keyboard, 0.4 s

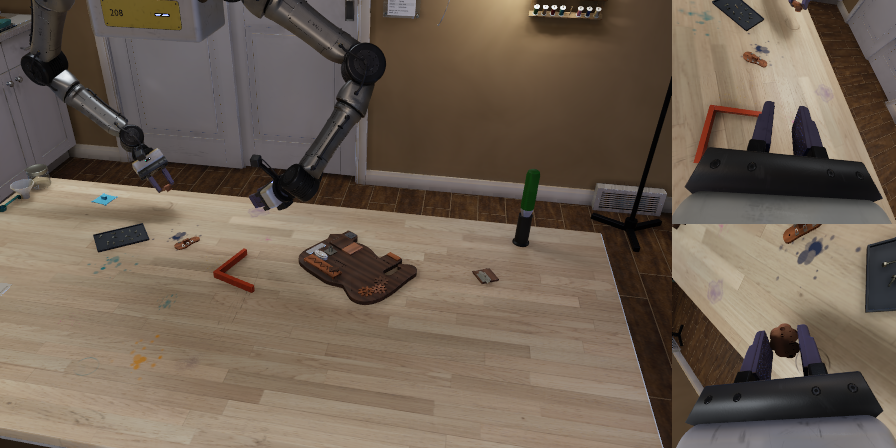R -540 923 1693, 57 72 -40, -78 31 -54, 33. L -207 820 1430, -67 53 52, 55 -11 83, 25. Base. Camera 1780, 0 53 85, 100 0 0

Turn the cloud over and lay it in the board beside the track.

R> d58 r16 s42 i6 e13 l19 x33 L> a12 f28 w30 i17 q2 j14
